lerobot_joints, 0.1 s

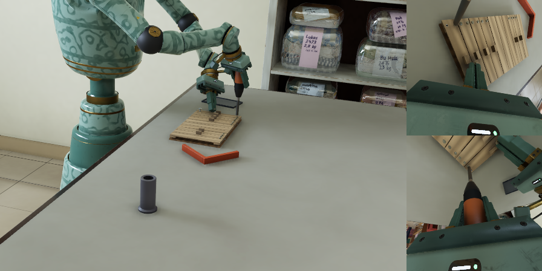R joints 54 8 -58 71 74 -81 10, 550 25 151, 23 41 -88, -87 49 0, 37. L joints 43 29 -78 86 63 -37 -146, 446 23 40, 28 -60 -75, -56 -74 38, 2. Torso joints 399. Base. Camera 902 -1881 643, -23 91 -34, 96 27 6
{"right_j1.pos": 54.3, "right_j2.pos": 8.4, "right_j3.pos": -58.5, "right_j4.pos": 70.6, "right_j5.pos": 73.6, "right_j6.pos": -80.5, "right_j7.pos": 10.3, "right_grip.pos": 34, "left_j1.pos": 43.1, "left_j2.pos": 28.9, "left_j3.pos": -78.3, "left_j4.pos": 85.9, "left_j5.pos": 62.8, "left_j6.pos": -37.2, "left_j7.pos": -146.3, "left_grip.pos": 2, "t1.pos": 398.6, "forward.pos": 0.0, "left.pos": 0.0, "turn_left.pos": 0.0}

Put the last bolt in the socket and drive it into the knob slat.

{"right_j1.pos": 54.4, "right_j2.pos": 8.4, "right_j3.pos": -58.4, "right_j4.pos": 70.4, "right_j5.pos": 73.9, "right_j6.pos": -80.5, "right_j7.pos": 10.1, "right_grip.pos": 0, "left_j1.pos": 43.3, "left_j2.pos": 28.0, "left_j3.pos": -78.8, "left_j4.pos": 84.1, "left_j5.pos": 63.7, "left_j6.pos": -37.2, "left_j7.pos": -147.1, "left_grip.pos": 4, "t1.pos": 398.3, "forward.pos": 0.0, "left.pos": 0.0, "turn_left.pos": 0.0}
